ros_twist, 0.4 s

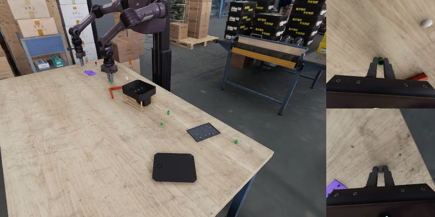R 495 -418 782, 0 0 -100, -49 -87 1, 14. L 446 77 788, 0 0 -100, -65 76 0, 15. Base. Camera 955 1331 1394, -53 -64 -55, -78 63 1

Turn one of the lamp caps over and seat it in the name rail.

right_twist: {linear: {x: 0.000, y: 0.002, z: 0.039}, angular: {x: 0.00, y: 0.00, z: 0.00}}
right_gripper: {position: 0.000}
left_twist: {linear: {x: 0.000, y: 0.000, z: 0.040}, angular: {x: 0.00, y: 0.00, z: 0.00}}
left_gripper: {position: 0.000}
cmd_vel: {linear: {x: 0.000, y: 0.000}, angular: {z: 0.000}}
